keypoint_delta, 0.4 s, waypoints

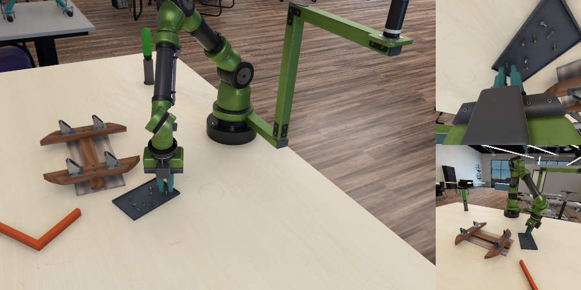R -115 649 819, 0 98 21, -100 1 -4, 13. Camera 674, 2 54 84, 100 -3 0

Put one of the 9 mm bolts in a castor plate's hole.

R500506502500500500500500500
